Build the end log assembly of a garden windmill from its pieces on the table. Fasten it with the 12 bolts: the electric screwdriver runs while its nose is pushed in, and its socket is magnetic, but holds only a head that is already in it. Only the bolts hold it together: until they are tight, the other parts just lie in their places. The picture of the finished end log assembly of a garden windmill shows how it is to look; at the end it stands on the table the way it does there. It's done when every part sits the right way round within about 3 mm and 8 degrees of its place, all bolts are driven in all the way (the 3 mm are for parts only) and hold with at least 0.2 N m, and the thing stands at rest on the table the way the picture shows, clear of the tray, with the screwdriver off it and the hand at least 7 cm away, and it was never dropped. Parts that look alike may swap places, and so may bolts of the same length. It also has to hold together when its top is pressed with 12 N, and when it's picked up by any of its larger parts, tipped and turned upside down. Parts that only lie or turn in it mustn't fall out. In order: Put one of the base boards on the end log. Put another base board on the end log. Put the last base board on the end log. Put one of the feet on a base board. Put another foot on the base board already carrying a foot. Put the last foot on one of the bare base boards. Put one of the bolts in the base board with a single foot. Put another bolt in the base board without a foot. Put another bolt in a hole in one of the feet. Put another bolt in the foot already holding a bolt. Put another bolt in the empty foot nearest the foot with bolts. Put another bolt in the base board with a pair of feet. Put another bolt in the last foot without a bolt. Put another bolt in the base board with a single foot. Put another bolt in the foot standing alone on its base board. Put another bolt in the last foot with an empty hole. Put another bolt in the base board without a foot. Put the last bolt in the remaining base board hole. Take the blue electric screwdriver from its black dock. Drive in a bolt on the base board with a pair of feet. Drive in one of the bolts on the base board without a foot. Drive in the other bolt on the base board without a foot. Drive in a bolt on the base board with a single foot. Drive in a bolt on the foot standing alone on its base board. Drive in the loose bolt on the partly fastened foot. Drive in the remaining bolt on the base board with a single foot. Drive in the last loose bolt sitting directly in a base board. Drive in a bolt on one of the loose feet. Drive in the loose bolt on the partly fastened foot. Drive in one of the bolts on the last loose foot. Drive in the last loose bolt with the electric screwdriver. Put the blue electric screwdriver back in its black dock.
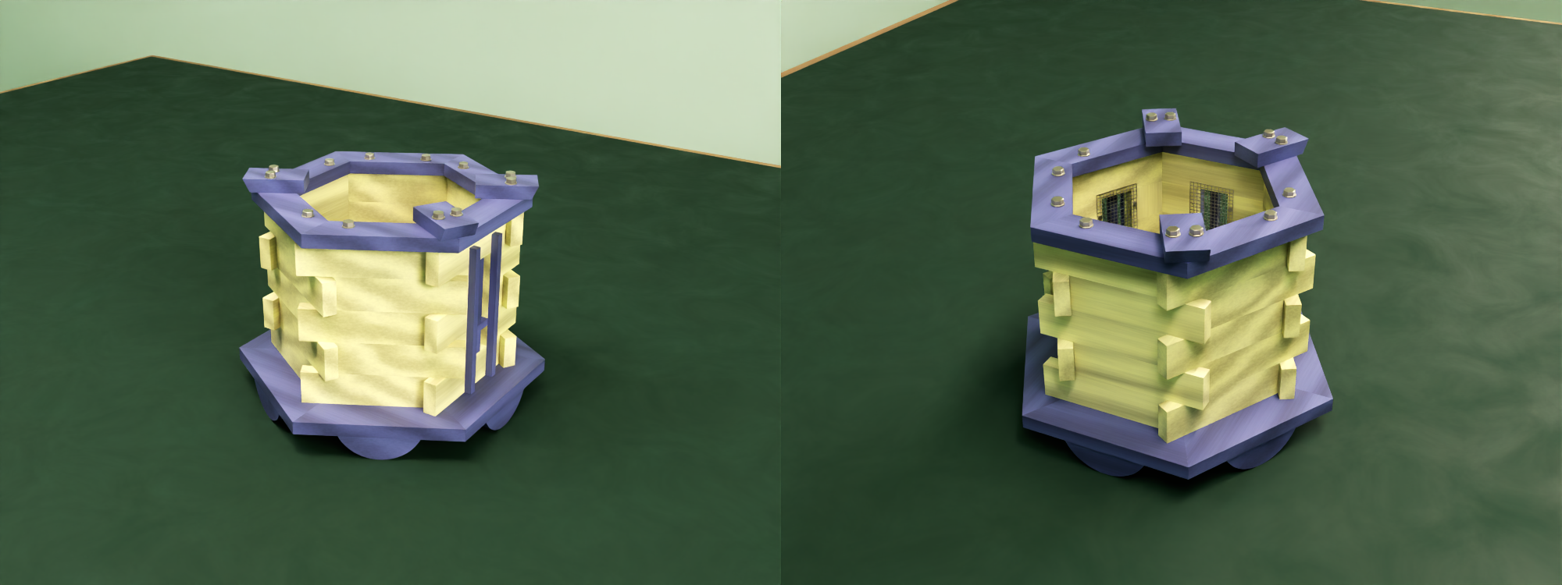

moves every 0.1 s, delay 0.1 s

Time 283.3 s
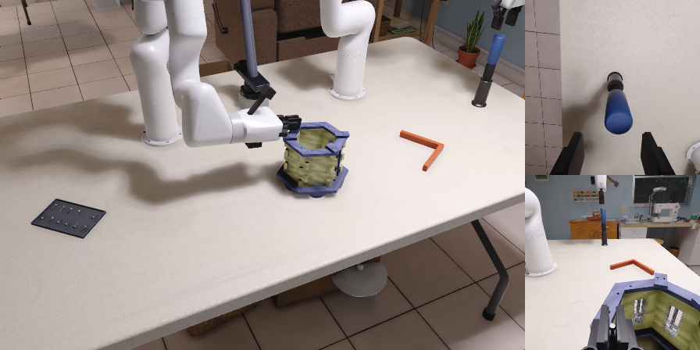C538 R520667512589516542543501410006e441568539 L681637606500600500414500449056e577565633

hold
hold
Re491499494
hold
hold
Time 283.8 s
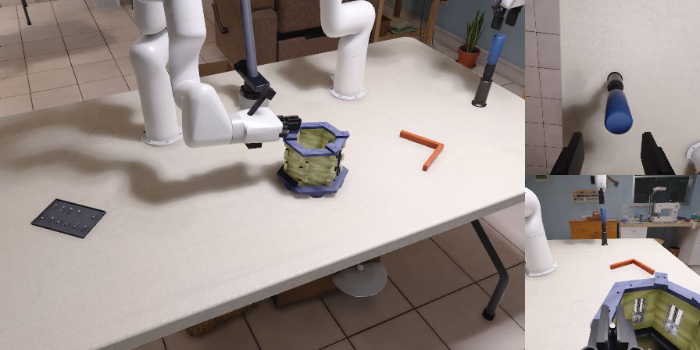C538 R519667512589516542543502410006e440568538 L681637606500600500414500449056e577565633

hold
hold
R500500500
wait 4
R500500500500500500506
hold
hold
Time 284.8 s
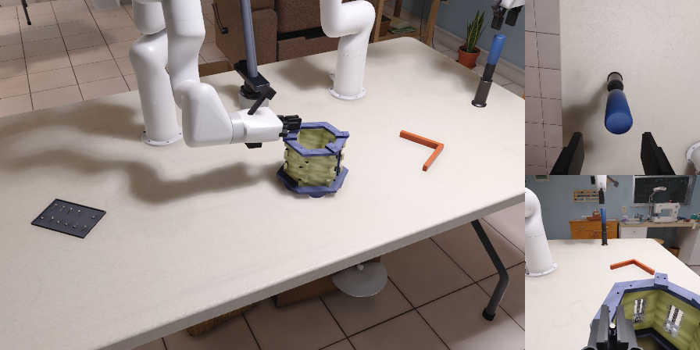C538 R520667512589516542543501410006e439567538 L681637606500600500414500449056e577565633

hold
hold
hold
hold
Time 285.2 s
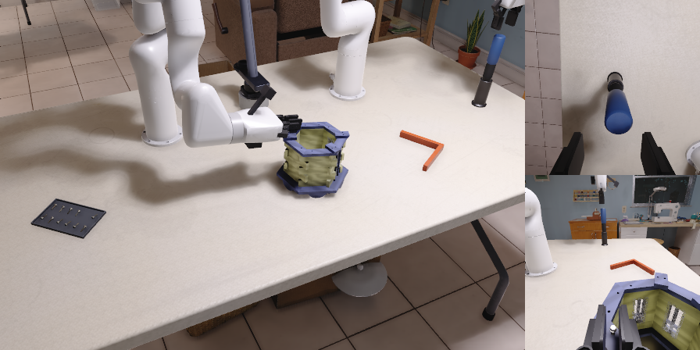C538 R520667512589516542543501410012e439567538 L681637606500600500414500449056e577565633

hold
hold
hold
hold
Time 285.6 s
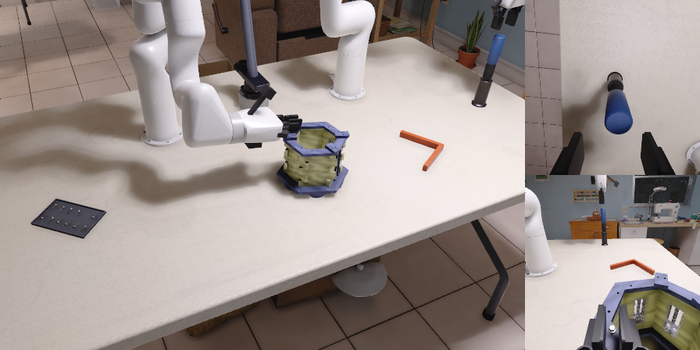C538 R520667512589516542543501410012e439567538 L681637606500600500414500449056e577565633

hold
hold
hold
hold
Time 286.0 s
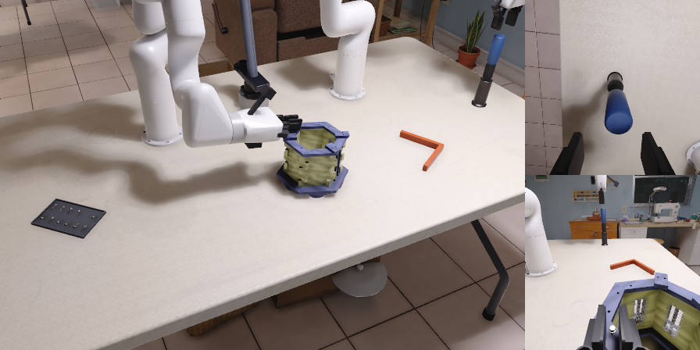C538 R520667512589516542543501410012e439567538 L681637606500600500414500449056e577565633

hold
hold
hold
hold
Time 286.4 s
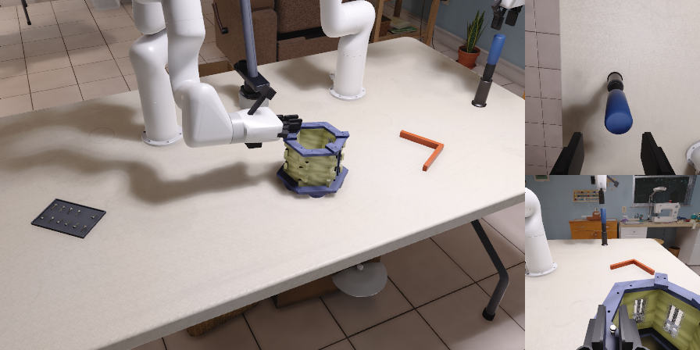C538 R520667512589516542543501410012e439567538 L681637606500600500414500449056e577565633

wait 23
R500499500
R500490500
R498480499500500501500
R488479495503502505500
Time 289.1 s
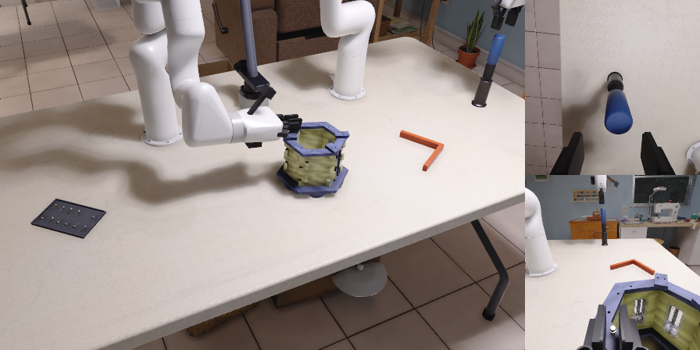C538 R519666512589516542543502410012e438567539 L681637606500600500414500449056e577565633

R475486491506504511500
R463491484509507516500
R455494480511508520500
R450498478513509522500
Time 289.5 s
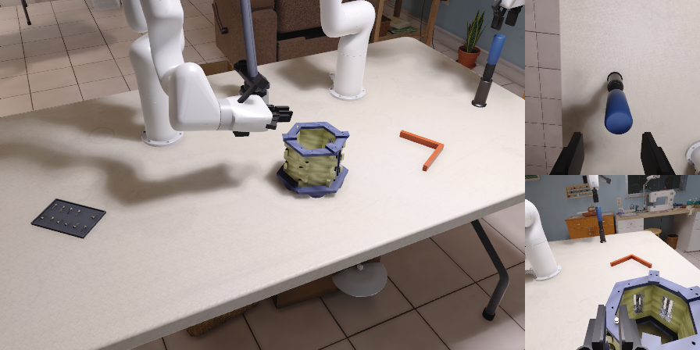C538 R511659509589525539537513408012e420564546 L681637606500600500414500449056e578565632

R450499479513510522500
R451500479512511522500
R453500479511511521500
R453499479511512520500
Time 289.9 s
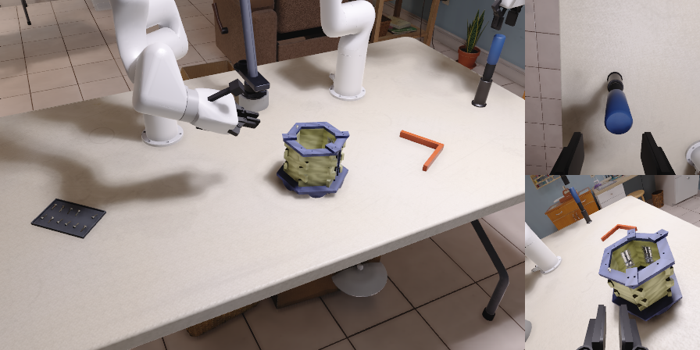C538 R490659500584544532515538409012e405566557 L681637606500600500414500449056e578565633

R452499478511514521503
R453500479511515520500
R452501478510516520500
R451501478509516520495
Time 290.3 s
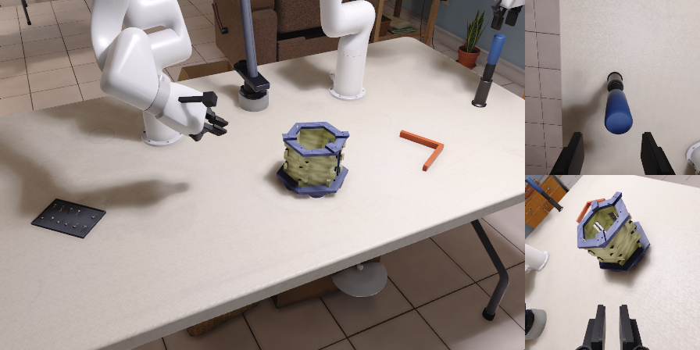C538 R471659491574562525484552416016e402568566 L681637606500600500414500449056e577565633

R451501478509516519500
R450501478509517519500
R450502478508518518500
R451501478506519518500
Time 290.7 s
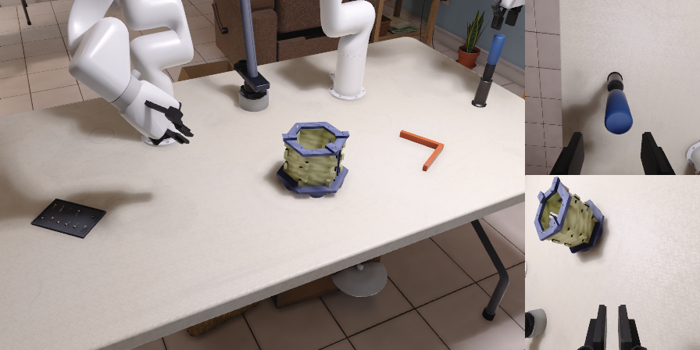C538 R450659482561577517451554431011e406567569 L681637606500600500414500449056e577565633

R450501478505520517500
R451501479505521517500
R453504481505521517500
R456515482503521516500
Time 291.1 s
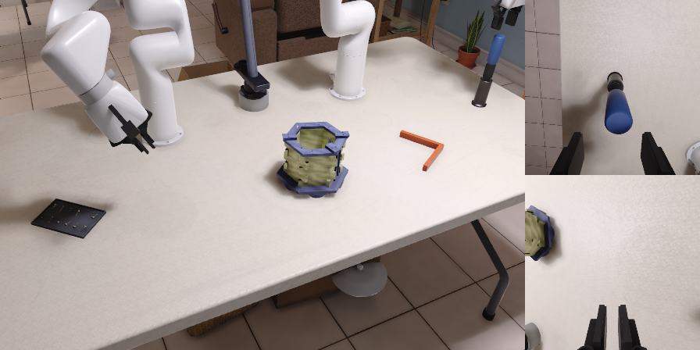C538 R430659473545589508423543454011e410566567 L681637606500600500414500449056e577565633

R459525483501522515500
R461533485500523514500
R464533484497523513500
R463535484496524513500
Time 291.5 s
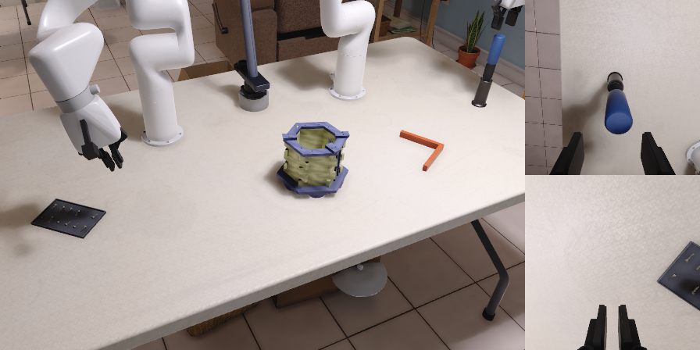C538 R412668466527596499405526482011e414565562 L681637606500600500414500449056e577565633

R463536485496524513500
R464535485496523512500
R466533486496522511500
R472528488496518509500
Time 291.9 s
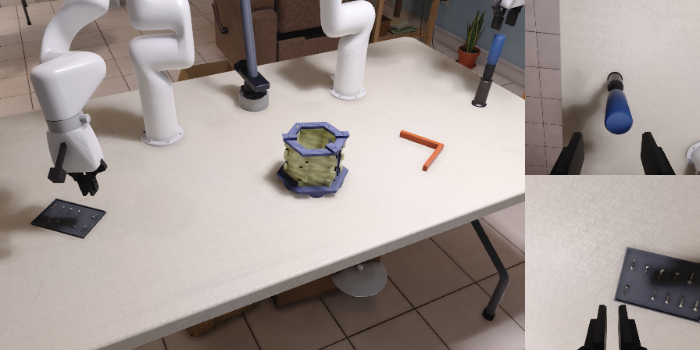C538 R397682459508599488402510514011e417564550 L681637606500600500414500449056e577565633

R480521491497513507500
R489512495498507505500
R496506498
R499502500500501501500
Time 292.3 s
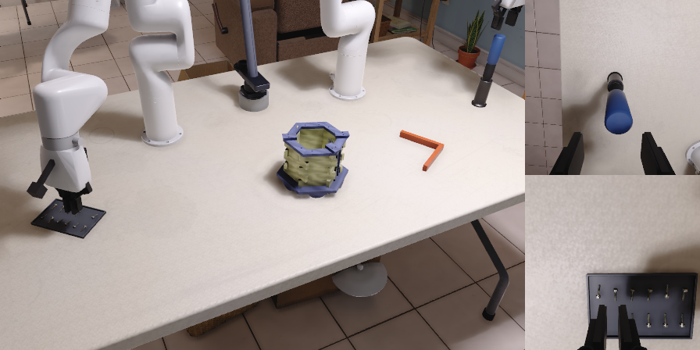C538 R388690455496599484406501533011e418565540 L681637606500600500414500449056e577565633

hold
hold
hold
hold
